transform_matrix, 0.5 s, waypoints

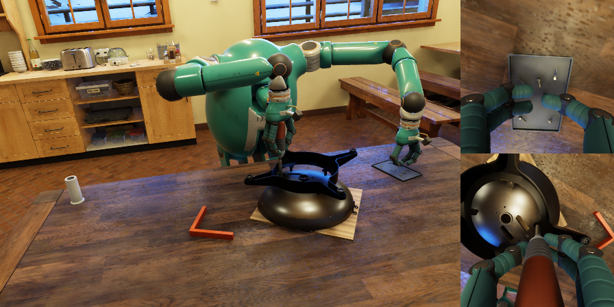R 480 -168 219, 0 1 -100, 21 -98 -1, 18, tips 0 -19 146, 12 16 146, -12 17 146. L 499 338 35, -1 0 -100, -1 -100 0, 9, tips 0 14 130, 12 -13 131, -12 -13 131. Base. Camera 1248 -639 614, -85 34 -41, 41 91 -8
right matrix: 0.977 0.212 -0.001 0.480 0.212 -0.977 0.006 -0.168 0.000 -0.007 -1.000 0.219; gripper: 0.018; thumb: 0.000 -0.019 0.146; index: 0.012 0.016 0.146; middle: -0.012 0.017 0.146
left matrix: 1.000 -0.007 -0.007 0.499 -0.007 -1.000 0.000 0.338 -0.007 0.000 -1.000 0.035; gripper: 0.009; thumb: 0.000 0.014 0.130; index: 0.012 -0.013 0.131; middle: -0.012 -0.013 0.131
base: 0.000 0.000 0.000

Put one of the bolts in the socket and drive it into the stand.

right matrix: 0.977 0.211 -0.004 0.482 0.211 -0.977 0.005 -0.168 -0.003 -0.006 -1.000 0.220; gripper: 0.004; thumb: 0.000 0.000 0.138; index: 0.012 0.003 0.141; middle: -0.012 0.001 0.140
left matrix: 1.000 -0.007 -0.007 0.499 -0.007 -1.000 0.001 0.338 -0.007 -0.001 -1.000 0.035
